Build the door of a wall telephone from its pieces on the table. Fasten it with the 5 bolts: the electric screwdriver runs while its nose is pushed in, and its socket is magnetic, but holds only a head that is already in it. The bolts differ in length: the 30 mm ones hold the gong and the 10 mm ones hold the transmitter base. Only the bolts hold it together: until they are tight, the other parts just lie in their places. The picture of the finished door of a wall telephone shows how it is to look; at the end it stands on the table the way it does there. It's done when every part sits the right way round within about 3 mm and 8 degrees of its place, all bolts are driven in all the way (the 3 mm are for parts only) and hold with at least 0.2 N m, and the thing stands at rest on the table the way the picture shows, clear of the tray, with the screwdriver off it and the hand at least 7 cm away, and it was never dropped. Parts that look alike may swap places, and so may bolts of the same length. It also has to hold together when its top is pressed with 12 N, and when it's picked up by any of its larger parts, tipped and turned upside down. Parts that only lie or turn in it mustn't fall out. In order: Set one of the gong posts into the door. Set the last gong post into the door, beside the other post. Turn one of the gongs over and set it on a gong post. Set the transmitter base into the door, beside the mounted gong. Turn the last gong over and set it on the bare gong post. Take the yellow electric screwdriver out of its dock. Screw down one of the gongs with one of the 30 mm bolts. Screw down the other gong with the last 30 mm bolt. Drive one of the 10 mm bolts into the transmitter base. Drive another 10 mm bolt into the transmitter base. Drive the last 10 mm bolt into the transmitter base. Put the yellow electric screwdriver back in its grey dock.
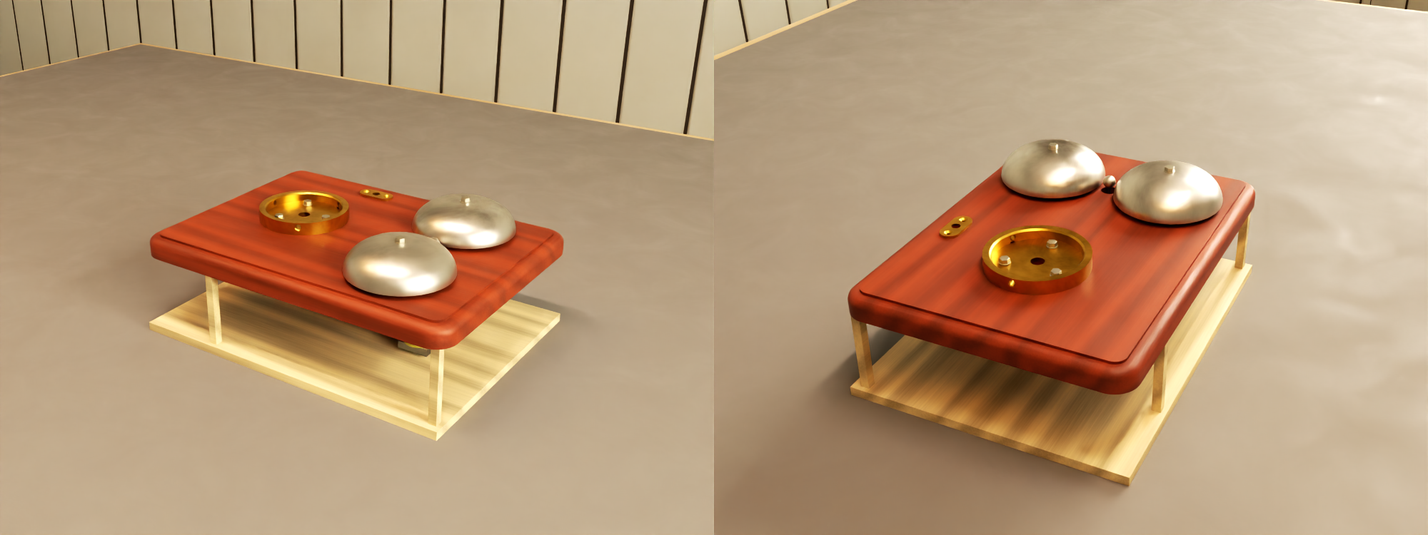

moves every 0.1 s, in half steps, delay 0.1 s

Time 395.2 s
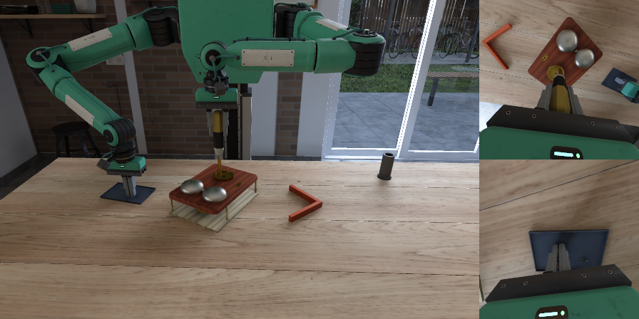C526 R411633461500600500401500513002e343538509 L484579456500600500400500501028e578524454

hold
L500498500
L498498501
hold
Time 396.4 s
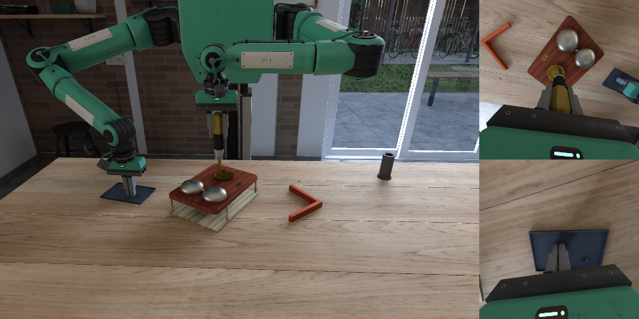C526 R411633461500600500401500513002e343538509 L484581456500600500400500501028e577525454

hold
L502504501
L502506501
hold
L503506503
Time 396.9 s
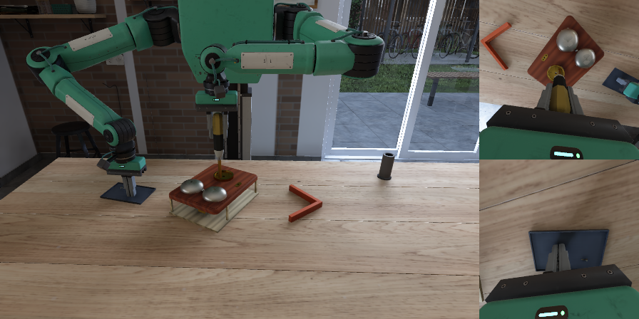C526 R411633461500600500401500513002e343538509 L484581456500600500400500501028e577525454

hold
hold
L502504501
hold
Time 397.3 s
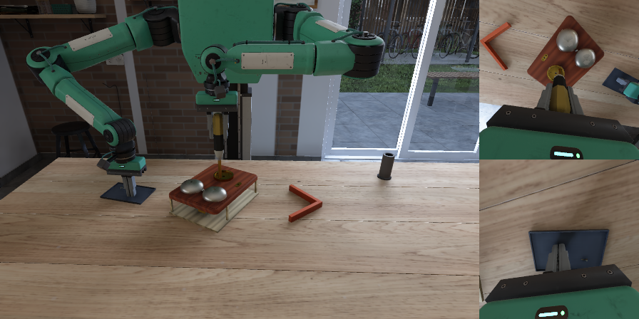C526 R411633461500600500401500513002e343538509 L484582456500600500400500501028e578525454

hold
hold
hold
hold
